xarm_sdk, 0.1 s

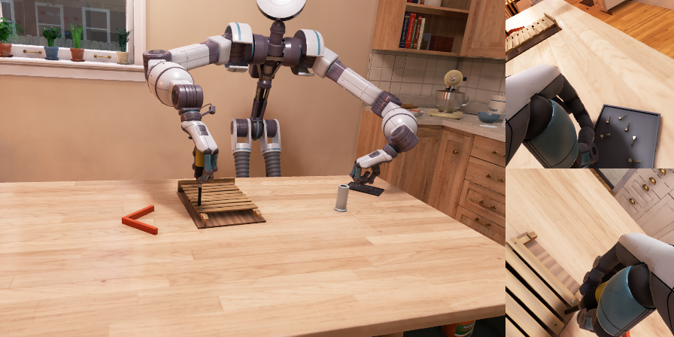R 857 -487 143, -8 -9 -99, 94 33 -11, 20, tips 22 38 153, 34 78 155, 9 80 154. L 683 225 32, -17 2 -98, 11 99 0, 0, tips 24 -51 133, 28 -65 136, 9 -54 87. Base. Camera 2050 -702 539, -91 30 -29, 29 96 8
right.set_servo_cartesian([857.2, -486.7, 143.1, -173.7, 3.5, 109.8])
right.set_gripper_position(145)
right.move_thumb(22.0, 38.3, 152.7)
right.move_index(33.6, 77.8, 154.5)
right.move_middle(9.1, 80.1, 153.6)
left.set_servo_cartesian([683.1, 224.9, 32.1, -179.9, -10.0, 173.5])
left.set_gripper_position(0)
left.move_thumb(24.0, -50.6, 132.7)
left.move_index(27.8, -64.6, 135.5)
left.move_middle(9.0, -54.5, 87.2)
base.move(0.0, 0.0, 0.0)

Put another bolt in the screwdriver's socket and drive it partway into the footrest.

right.set_servo_cartesian([858.0, -486.2, 138.1, -173.6, 3.4, 109.8])
right.set_gripper_position(39)
right.move_thumb(23.7, 62.5, 144.7)
right.move_index(31.9, 68.8, 151.8)
right.move_middle(8.0, 65.5, 147.7)
left.set_servo_cartesian([683.2, 224.7, 32.0, -179.9, -10.0, 173.5])
left.move_thumb(23.9, -51.3, 132.0)
left.move_index(27.8, -63.7, 135.4)
left.move_middle(8.9, -54.6, 86.6)
base.move(0.1, 0.0, 0.0)
